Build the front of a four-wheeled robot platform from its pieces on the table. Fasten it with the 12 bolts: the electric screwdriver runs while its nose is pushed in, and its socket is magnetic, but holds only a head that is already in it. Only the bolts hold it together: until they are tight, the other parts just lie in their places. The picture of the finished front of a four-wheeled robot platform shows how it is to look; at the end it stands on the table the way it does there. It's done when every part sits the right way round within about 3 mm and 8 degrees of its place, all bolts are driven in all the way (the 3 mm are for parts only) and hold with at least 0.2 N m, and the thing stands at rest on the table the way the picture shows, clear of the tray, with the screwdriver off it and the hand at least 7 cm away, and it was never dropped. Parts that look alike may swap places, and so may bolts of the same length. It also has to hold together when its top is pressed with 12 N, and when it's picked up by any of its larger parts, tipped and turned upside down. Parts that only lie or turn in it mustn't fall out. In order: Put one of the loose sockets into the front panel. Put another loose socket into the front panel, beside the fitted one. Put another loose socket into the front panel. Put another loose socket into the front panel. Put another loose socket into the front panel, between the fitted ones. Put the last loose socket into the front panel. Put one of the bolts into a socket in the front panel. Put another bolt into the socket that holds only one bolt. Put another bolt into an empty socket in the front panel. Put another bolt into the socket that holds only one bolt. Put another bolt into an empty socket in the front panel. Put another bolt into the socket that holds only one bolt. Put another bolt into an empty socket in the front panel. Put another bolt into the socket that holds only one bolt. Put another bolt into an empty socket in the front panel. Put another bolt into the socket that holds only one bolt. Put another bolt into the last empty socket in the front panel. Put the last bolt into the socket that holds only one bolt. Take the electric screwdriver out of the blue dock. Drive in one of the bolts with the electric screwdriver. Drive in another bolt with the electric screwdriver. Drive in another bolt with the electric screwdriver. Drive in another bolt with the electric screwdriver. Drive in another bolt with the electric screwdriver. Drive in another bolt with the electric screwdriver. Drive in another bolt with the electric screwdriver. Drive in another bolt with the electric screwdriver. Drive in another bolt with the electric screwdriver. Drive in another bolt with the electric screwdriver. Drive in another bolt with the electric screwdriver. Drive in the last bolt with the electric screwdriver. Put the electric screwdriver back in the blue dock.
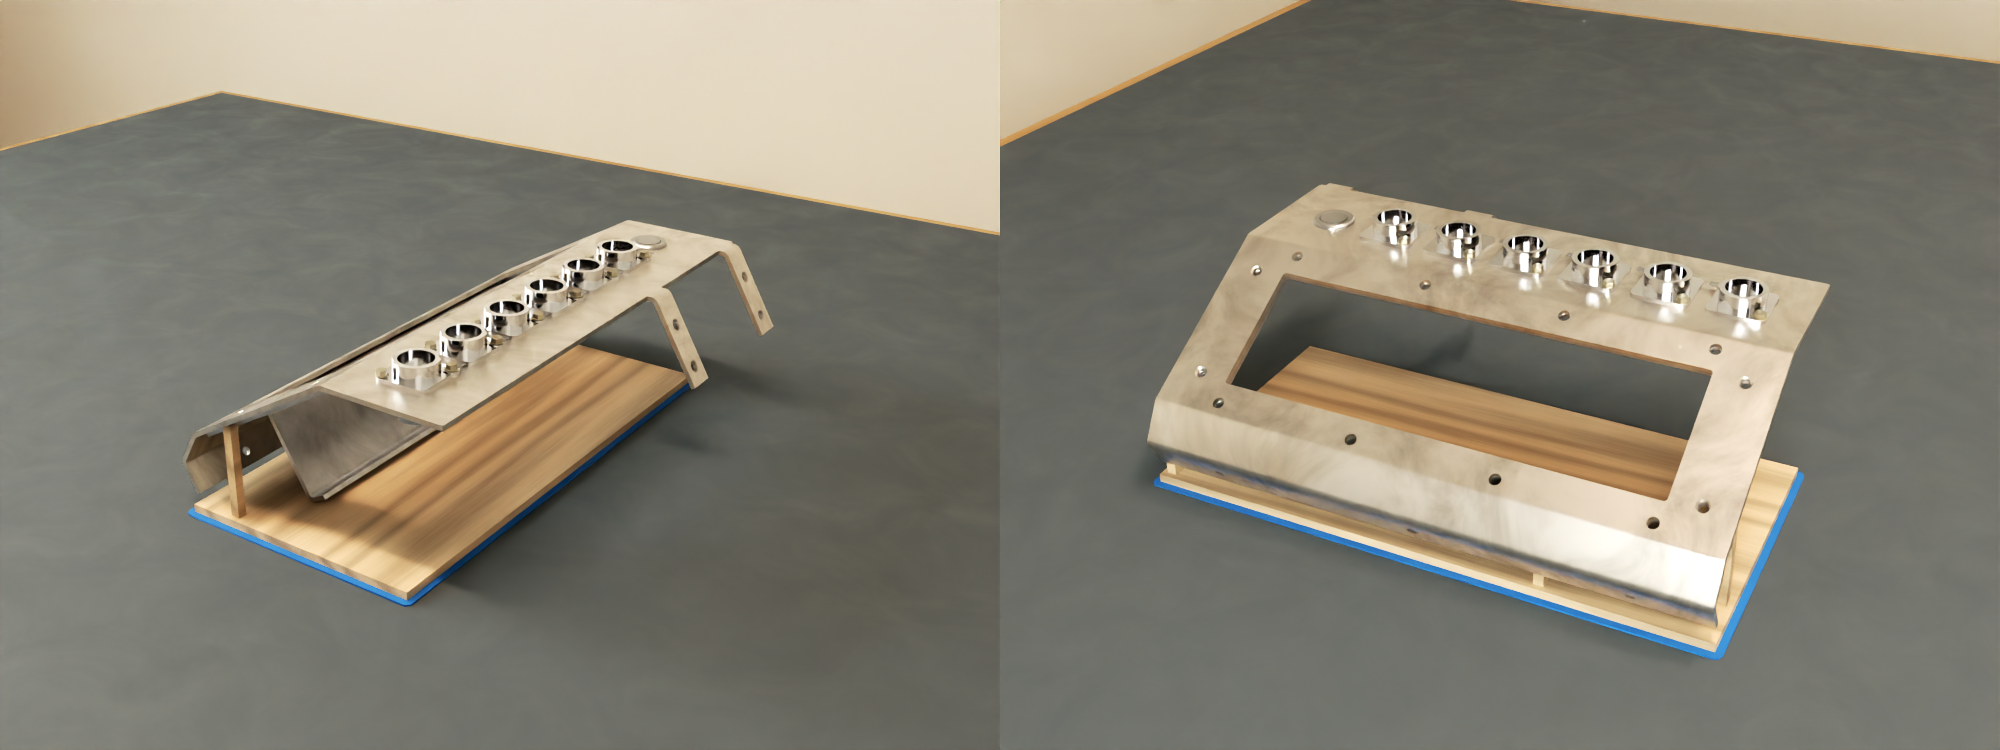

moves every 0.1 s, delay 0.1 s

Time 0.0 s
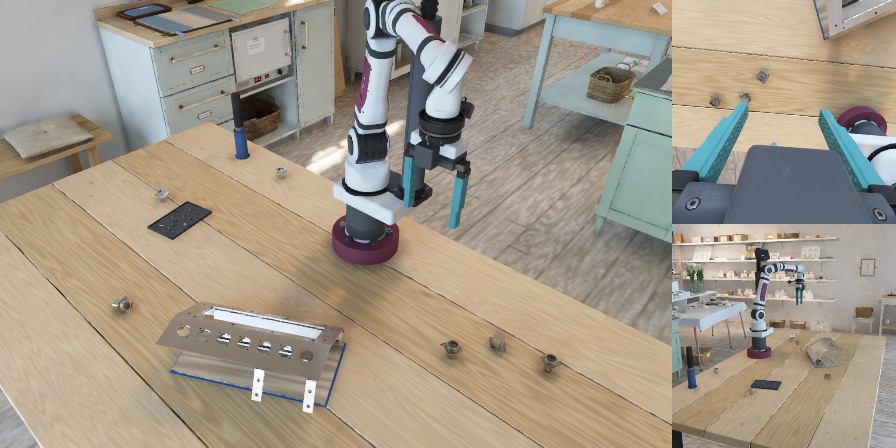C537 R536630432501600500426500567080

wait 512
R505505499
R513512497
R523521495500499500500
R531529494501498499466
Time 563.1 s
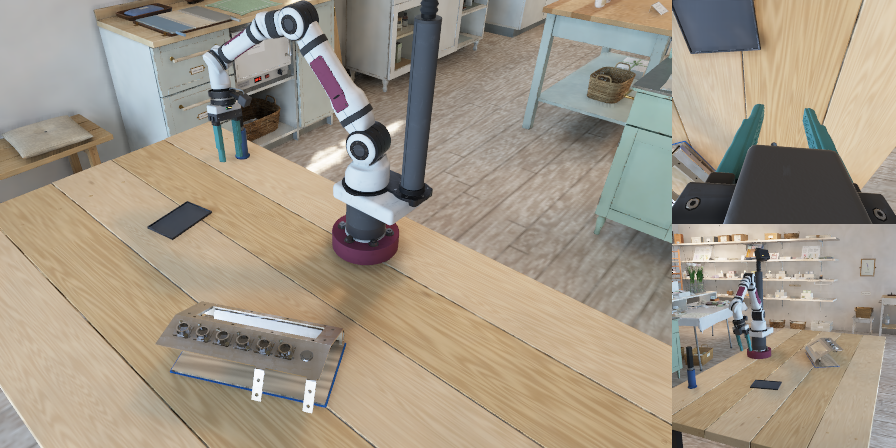C537 R426674567502599484564511576044

R506497558513496511500
R508496557513496511500
R508496557514496511500
R507498558514496510500
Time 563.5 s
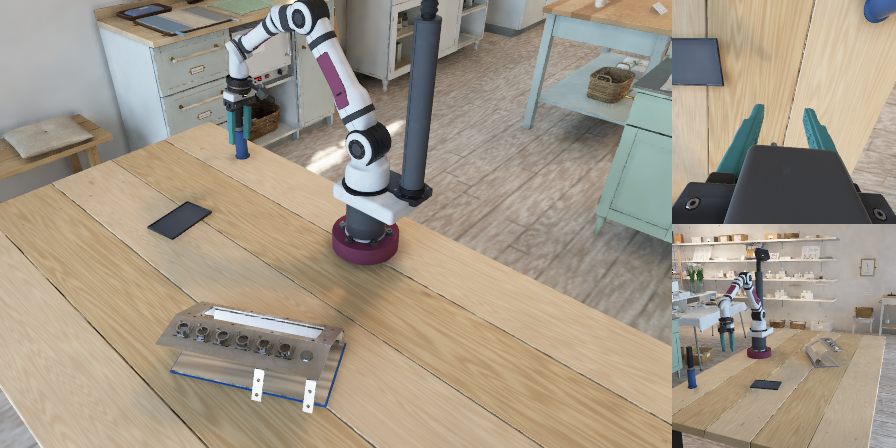C537 R428673590486599501559508581044

R506500558512496509500
R505501558510497508500
R503501553508498506500
R500501547506499504500
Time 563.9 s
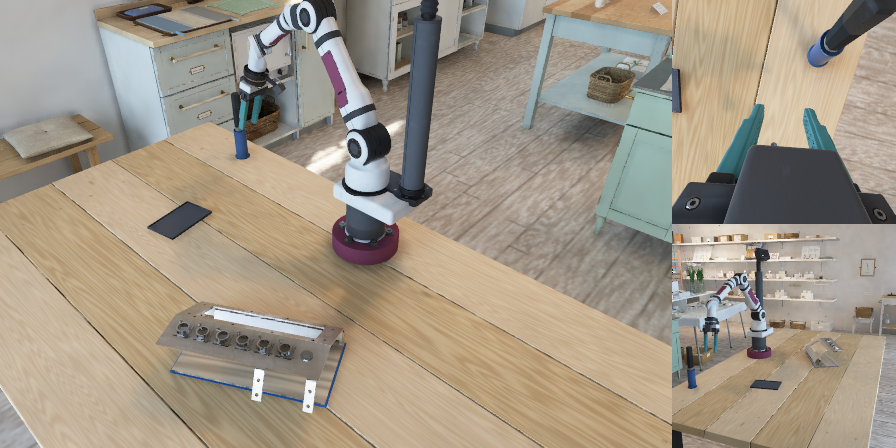C537 R431673614474595514554503584044

R496505537
R492509527503500501500
R492508516502500501500
R495504507
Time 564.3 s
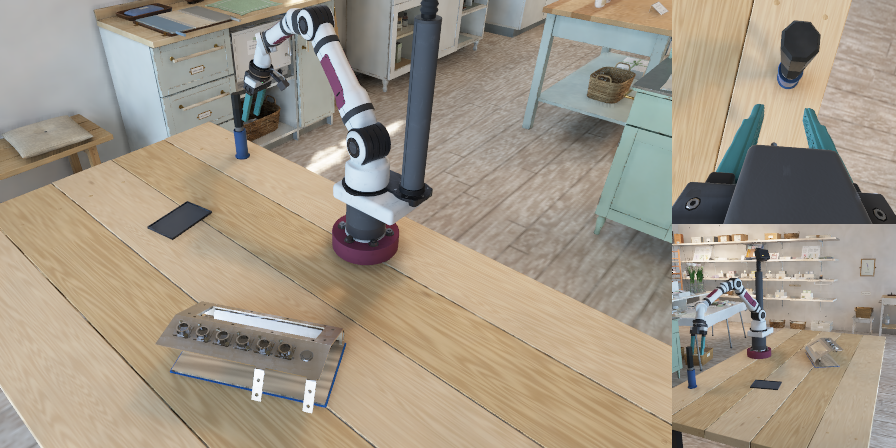C537 R429675628471594517553501585044

hold
hold
hold
hold
hold
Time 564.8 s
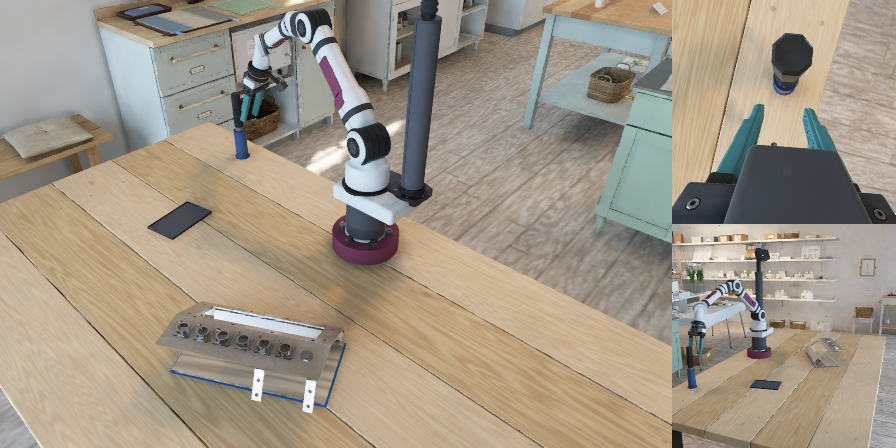C537 R428676628471594518553501585044

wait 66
R496503503
R490507507500501500500
R486510509
R485512510
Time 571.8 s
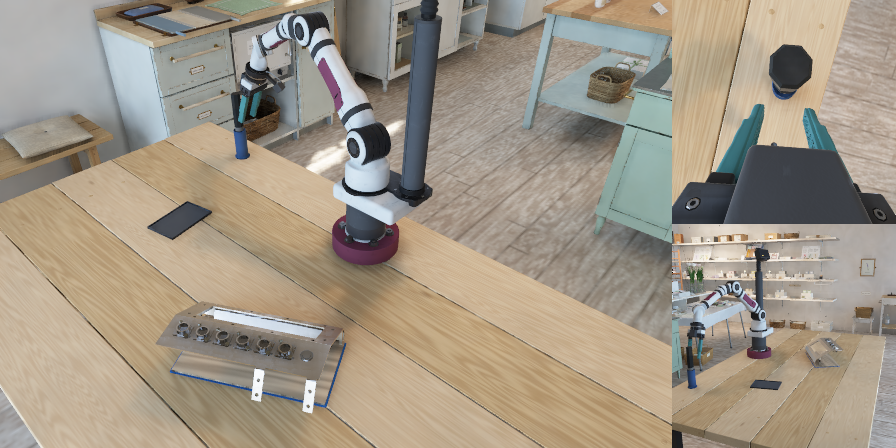C537 R424678631471594518554501584044

R485513509
R486512509
R489509507
R492506505
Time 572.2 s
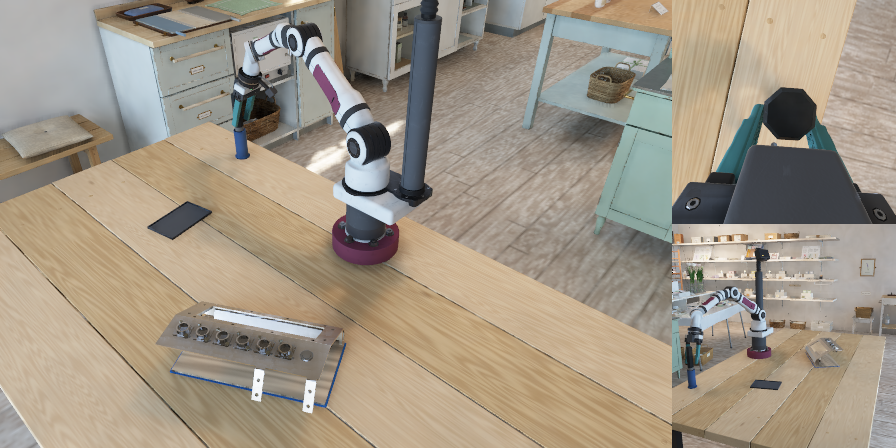C537 R419683634471594518554501584044

R495504504
R497502503
hold
hold
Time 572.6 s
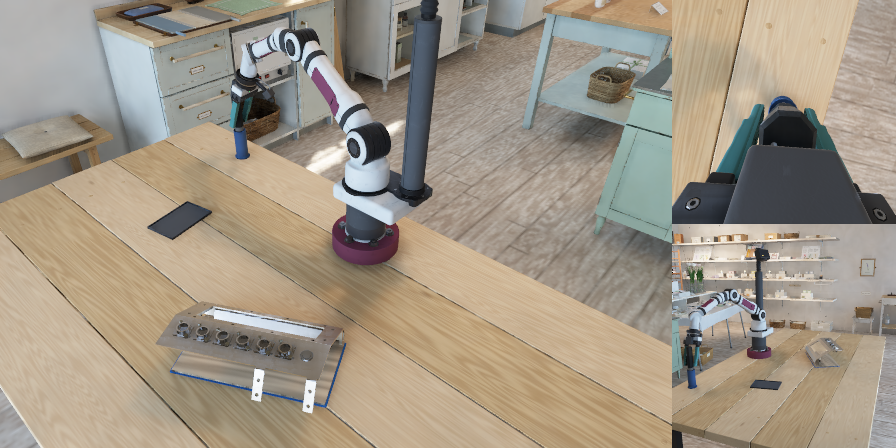C537 R417684635471594518554501584044

hold
R500500500500500500460
R500500500500500500460
R500500500500500500460
hold
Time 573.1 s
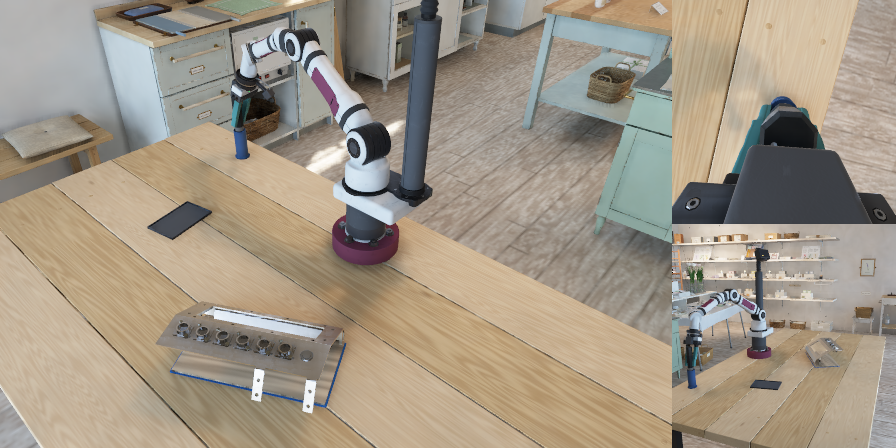C537 R417684635471594518554501584028

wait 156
R500497500
R499493500
R499485501
R499478500
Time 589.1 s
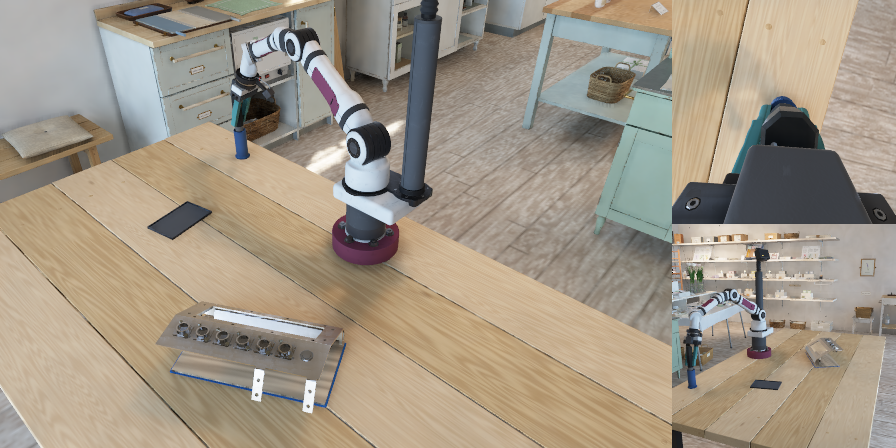C537 R417682635471594518554501584028

R500471500
R500466501
R500461502
R500457501
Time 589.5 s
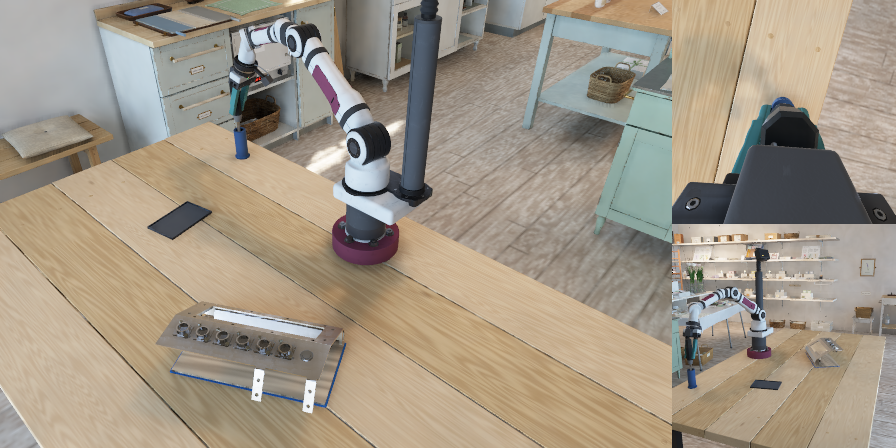C537 R417670635471594518554501584028

R498459491
R497465475500499500500
R495475460500497500500
R494485451500495500500
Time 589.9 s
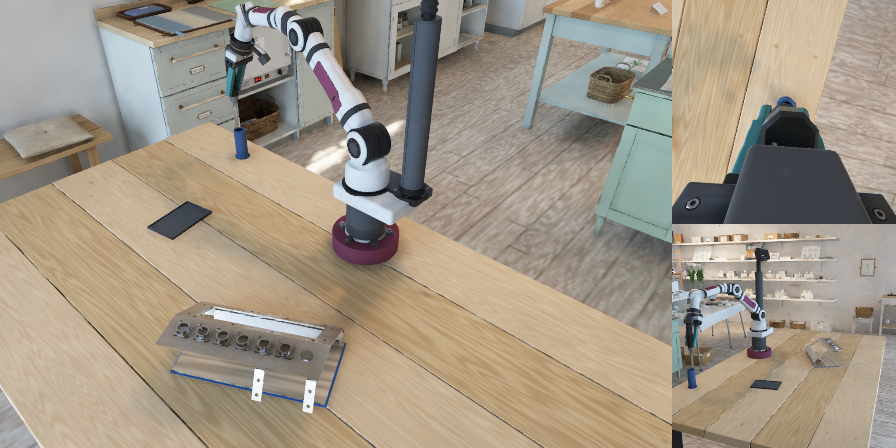C537 R416655629470594518553500585028

R494491445499492500500
R494492443499490500500
R494493442499489499500
R494495442499488499500
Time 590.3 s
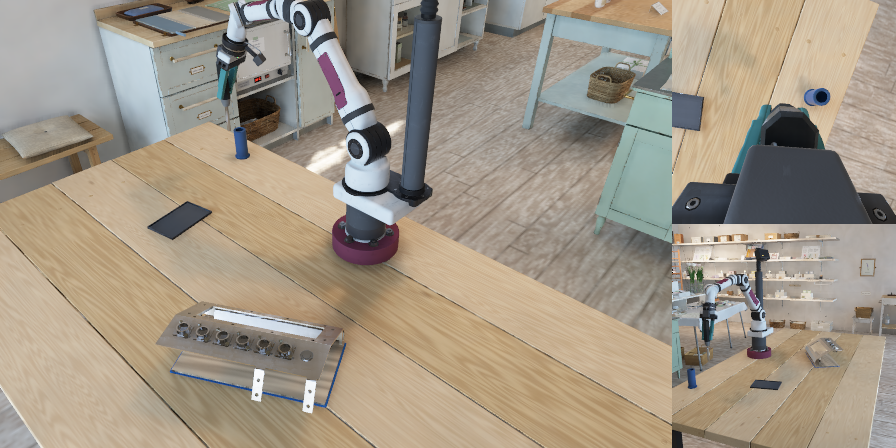C537 R414651607468593515543500590028

R495496442498488500500
R496497441498488500500
R497497440499488500500
R498498440499487500500
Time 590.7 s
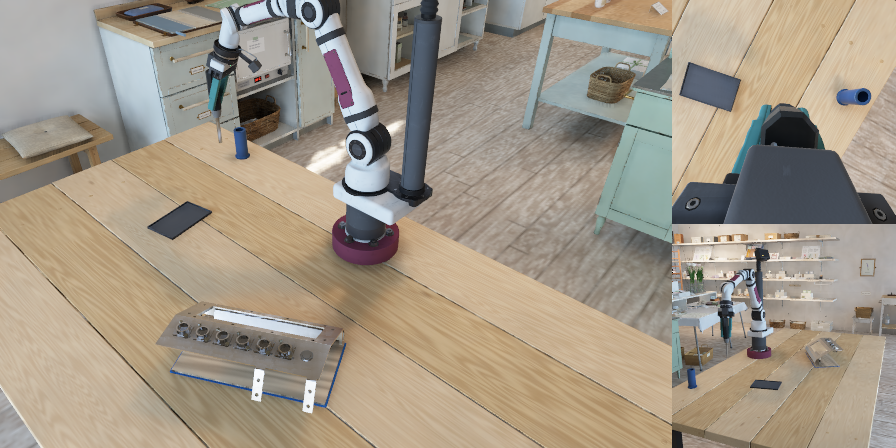C537 R412649583466594510528500596028

R499498440499487499500
R499497442499488499500
R500497442499488500500
R503497441498488500500
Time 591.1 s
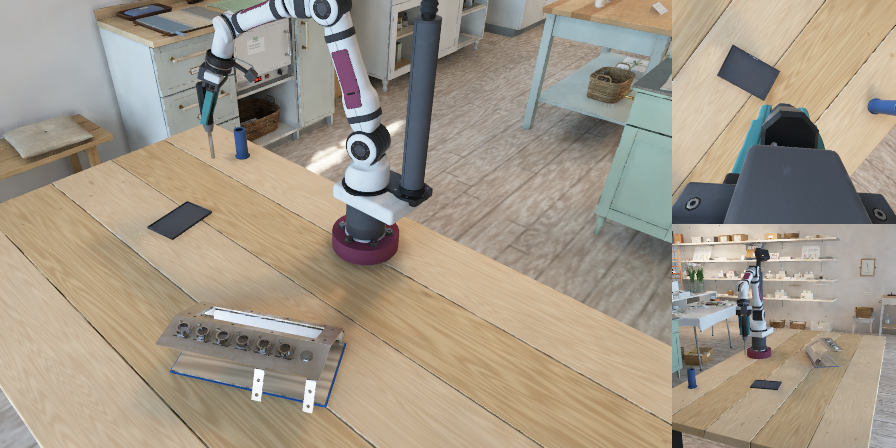C537 R412648559466594504511499599028

R505497441498487500500
R506498442499487500500
R506499443499488500500
R505499442499488500500
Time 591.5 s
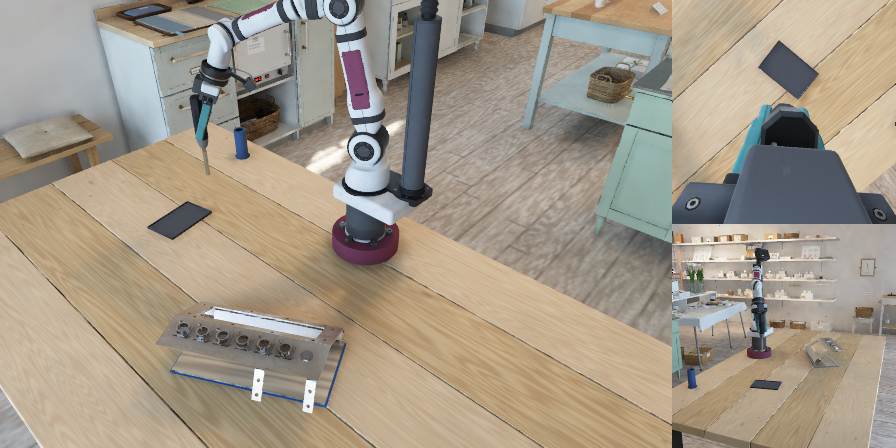C537 R414647535465594498494500600028

R504499443498488499500
R504499444498487499500
R505499444499487500500
R506498443499488500500
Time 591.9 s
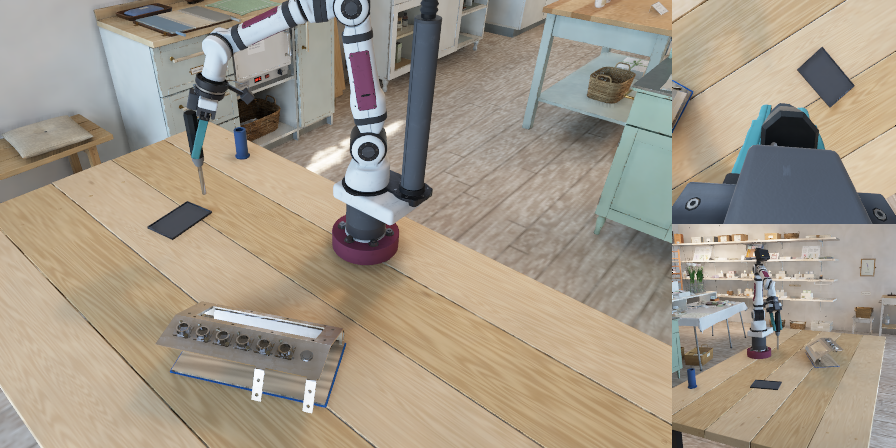C537 R416647512467594492477500597028

R505497442499488500500
R504498442498487500500
R503498442498487500500
R503497442498488500500
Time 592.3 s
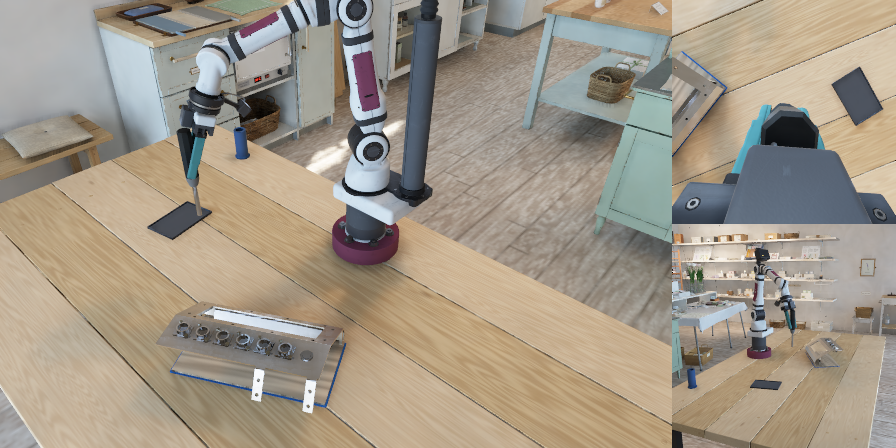C537 R418646488469594487460500592028

R503496443499488500500
R503497444499487500500
R503497444498487500500
R503497442498488500500
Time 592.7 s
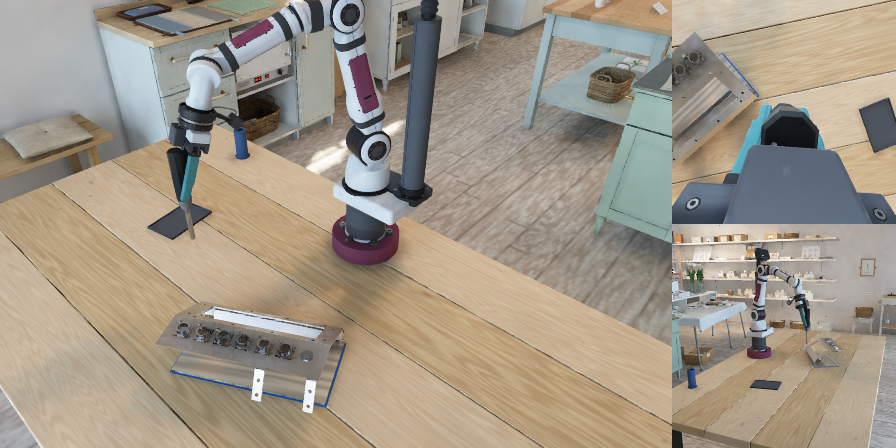C537 R419645465472594482445500584028

R503498441498488500500
R502500441499489501500
R502503443499490501500
R502505446498492500500
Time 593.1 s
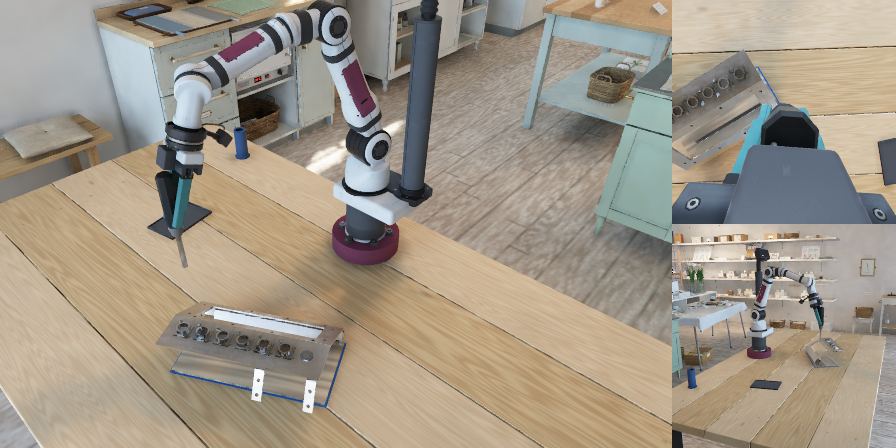C537 R421645441475594478433500574028

R503507453498495500500
R503509462
R502511474499498501500
R501512486
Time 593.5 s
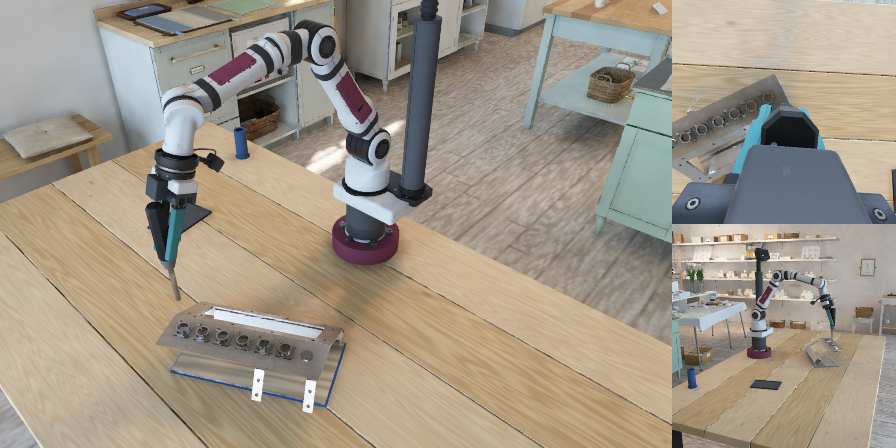C537 R422648424477594475429501570028

R500509494
hold
hold
hold
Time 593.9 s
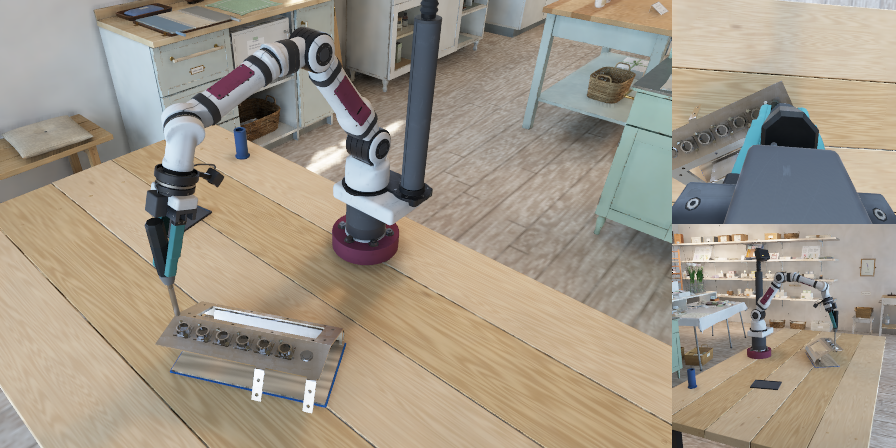C537 R422651421477594474428501569028

R500500500
hold
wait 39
R500501501
R500503501
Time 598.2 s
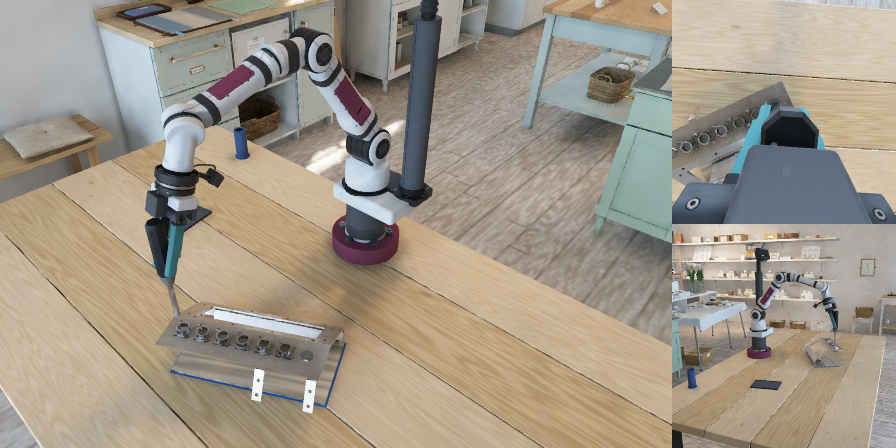C537 R422652421477594474428501569028

R501505501
R501505501
R500505502
R500505502
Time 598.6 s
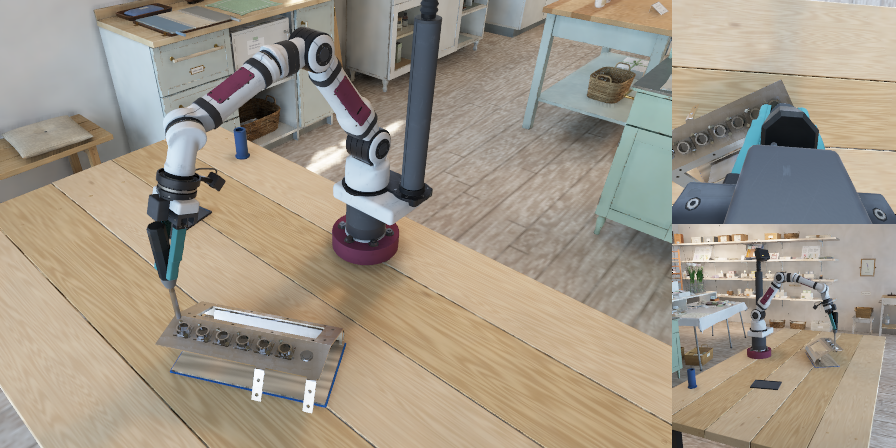C537 R422654422477594474428501569028

R501505501
R501504501
R501503501
R500502501
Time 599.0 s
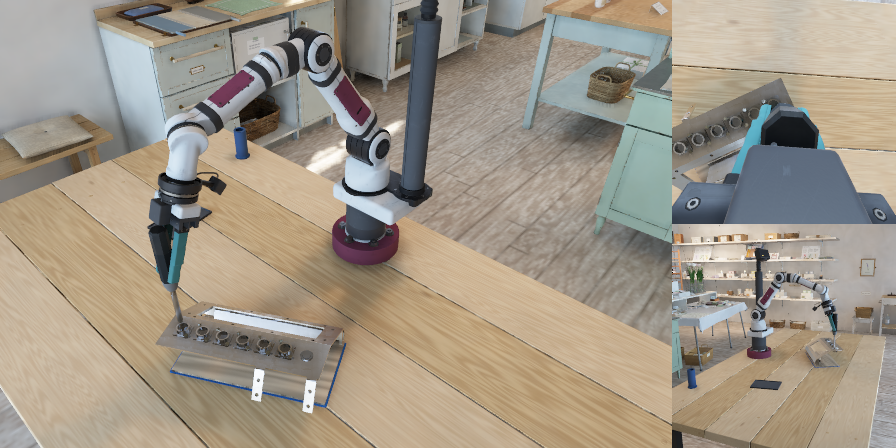C537 R422656422477594474428501569028

R500501501
R501501501
R501500502
R502500502
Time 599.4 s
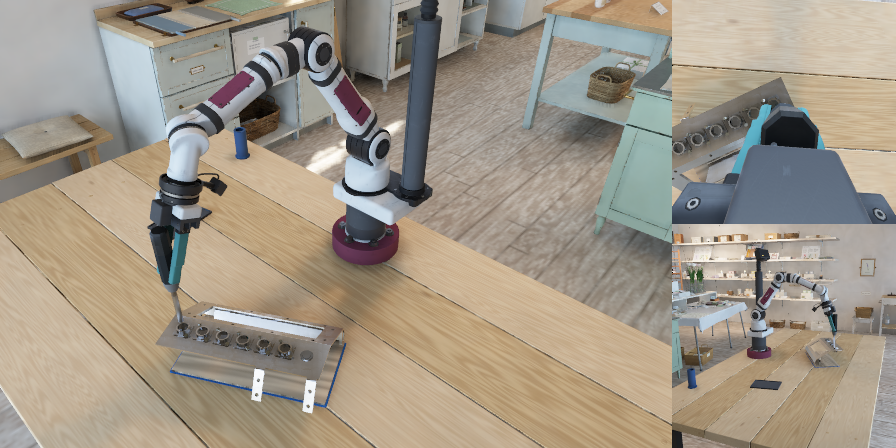C537 R423657423477594474428501569028

hold
R501500501
R500500500
R499500499
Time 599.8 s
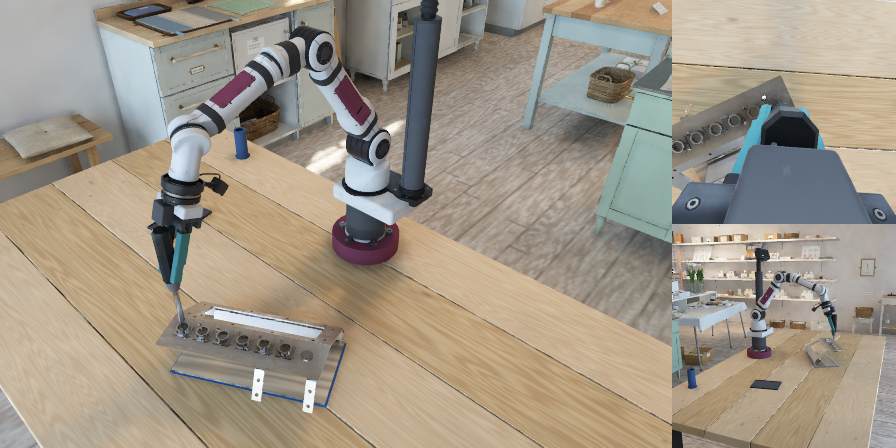C537 R423657423476594474428501569028

R498500498
R498500498
hold
R500502499
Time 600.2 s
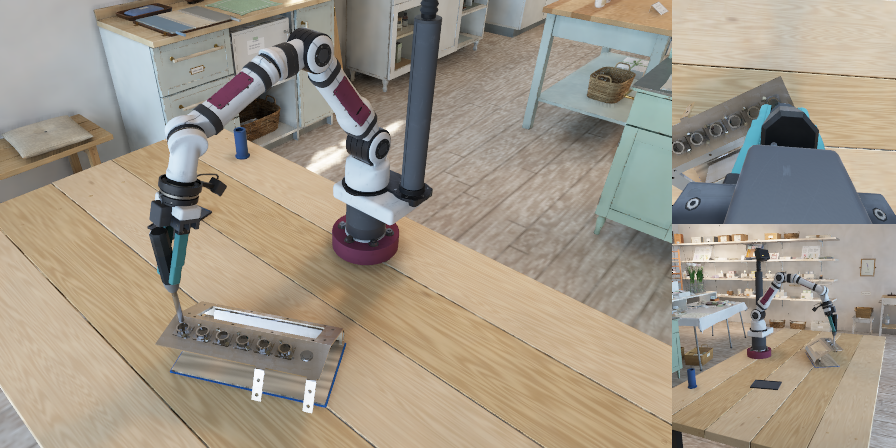C537 R422657423477594475428501569028

hold
R500503499
R500504499
R500504499
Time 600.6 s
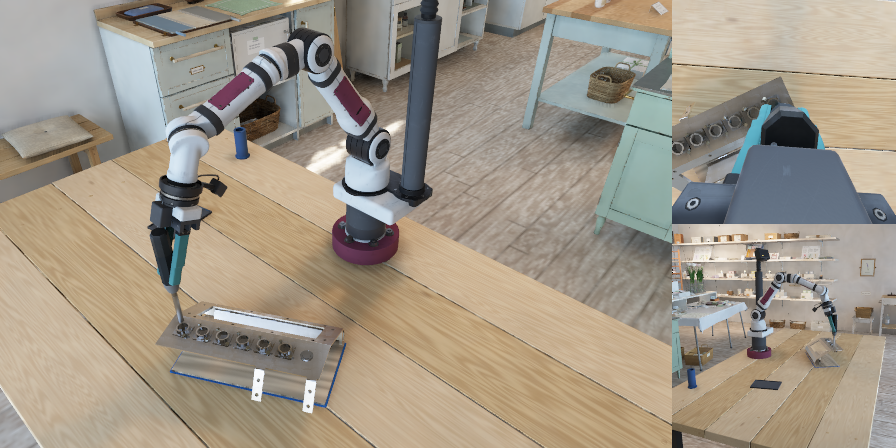C537 R422657422477594475428500569028

R500504500
R500505500
hold
hold
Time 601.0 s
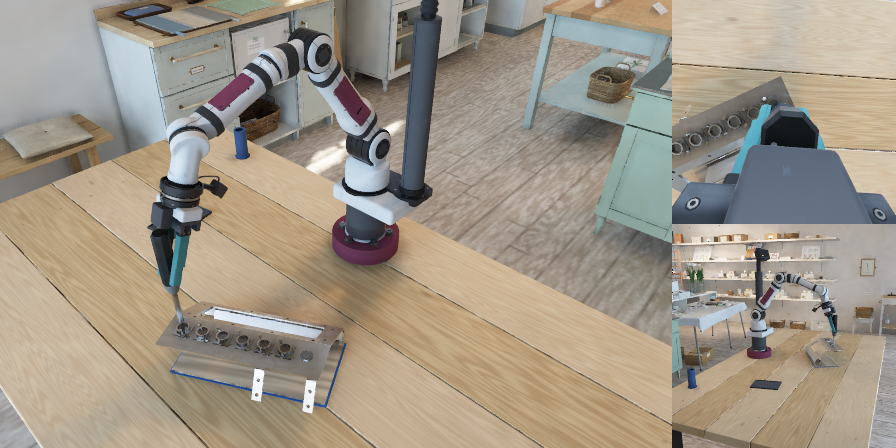C537 R423658423477594475428501569028

hold
R500504500
hold
hold
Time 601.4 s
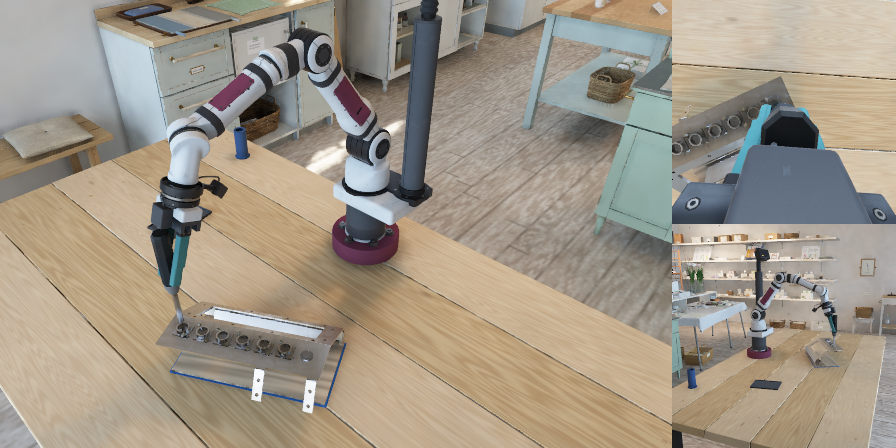C537 R423658423476594474428501569028

hold
hold
R500504500
hold
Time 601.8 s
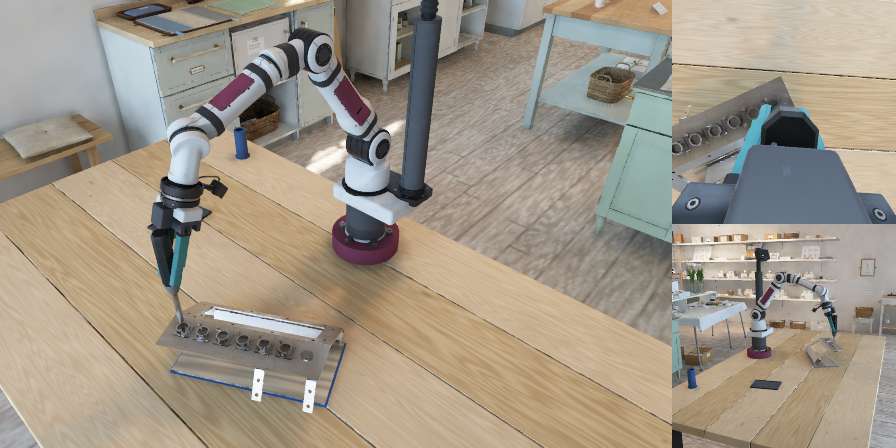C537 R423658423476594474428501569028

hold
R500505500
hold
R499505500
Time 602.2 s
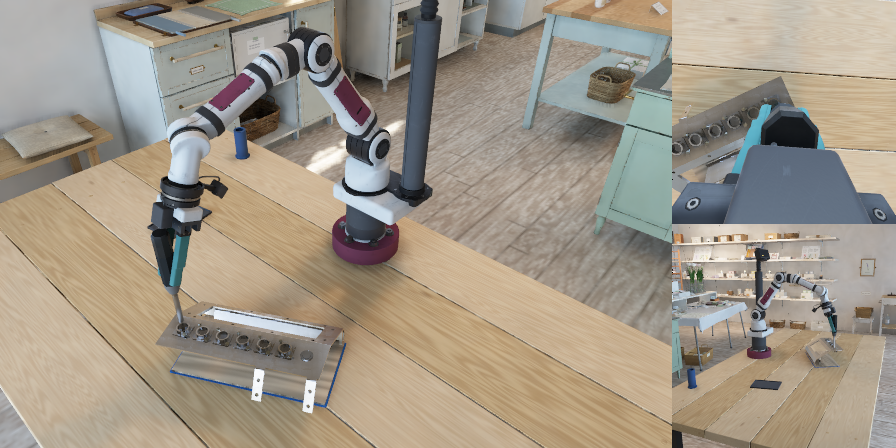C537 R423658423476594474428501569028

hold
hold
hold
hold
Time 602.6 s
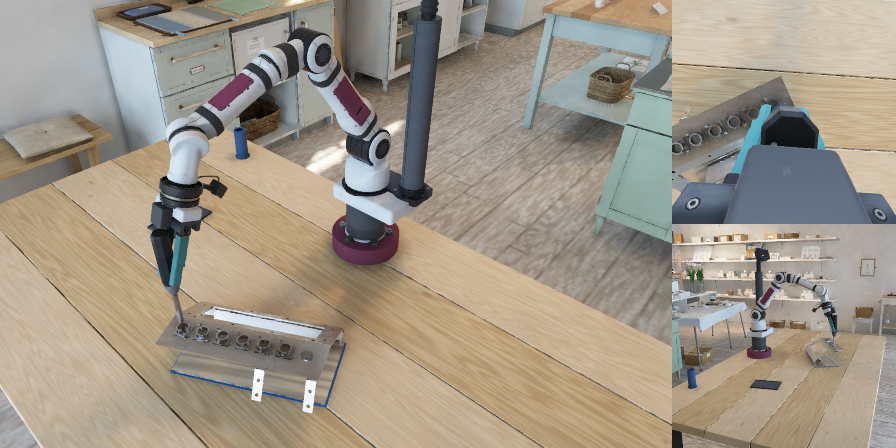C537 R422658423477594474428501569028

hold
hold
R500506500
hold
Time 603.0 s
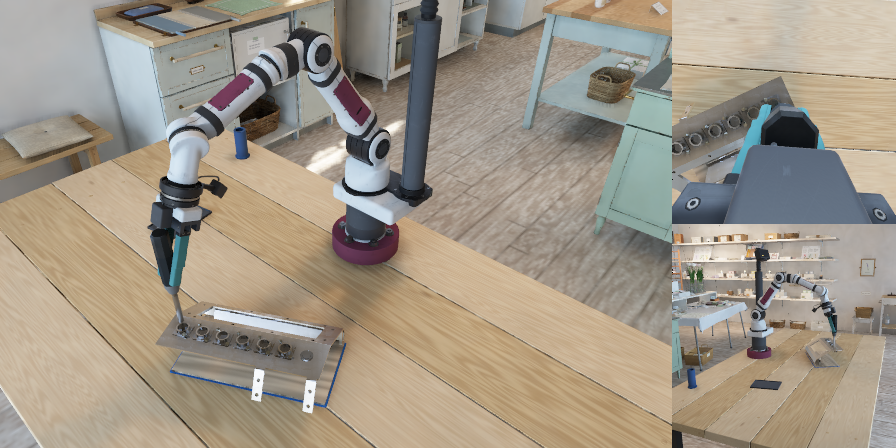C537 R422658423477594474428501569028

hold
hold
hold
R499507500
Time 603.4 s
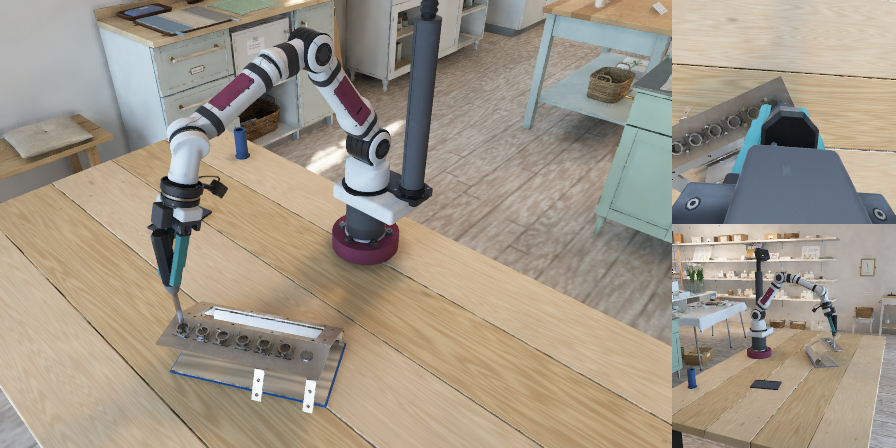C537 R423658423477594474428501569028

hold
hold
hold
hold
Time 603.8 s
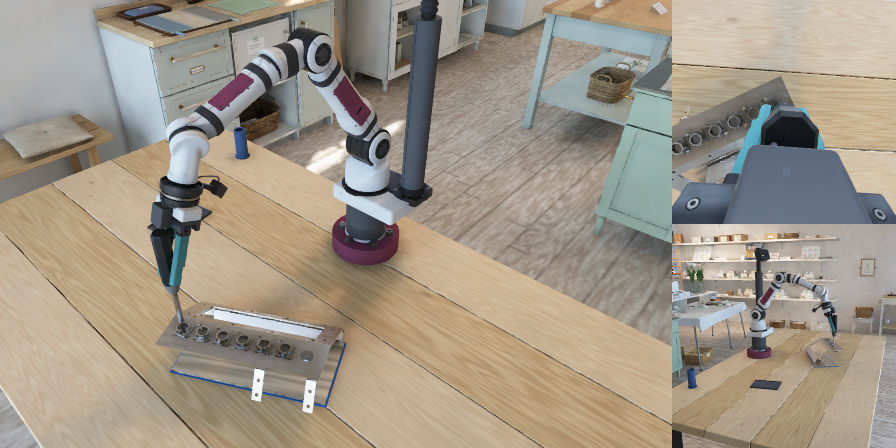C537 R422658423477594474428501569028

hold
hold
hold
hold
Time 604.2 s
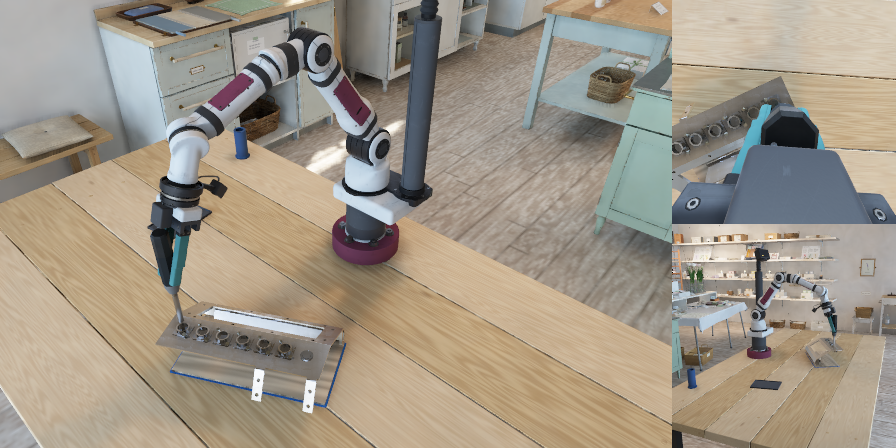C537 R422658423477594474428501569028

hold
hold
hold
hold
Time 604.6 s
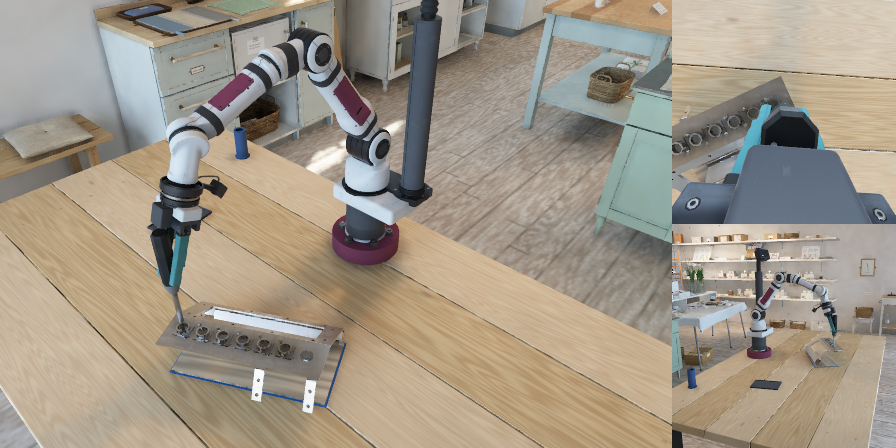C537 R422658423477594474428501569028

hold
hold
hold
hold
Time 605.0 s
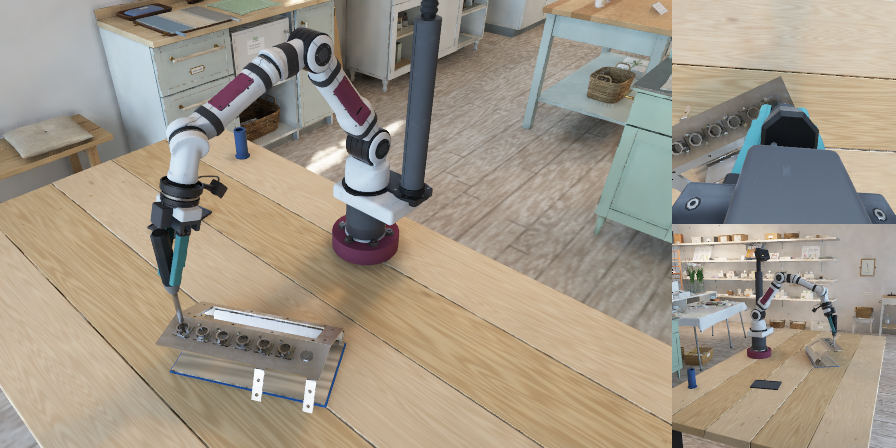C537 R422658423477594474428501569028

hold
hold
hold
hold
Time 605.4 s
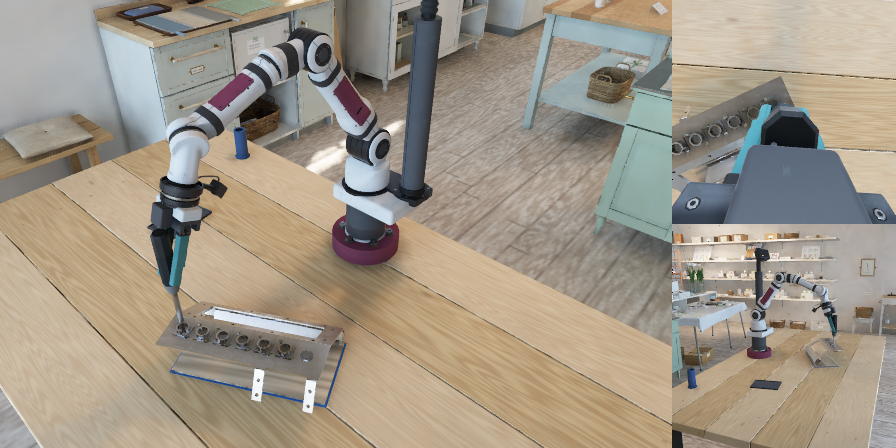C537 R422658423477594474428501569028

hold
R500508499
hold
hold
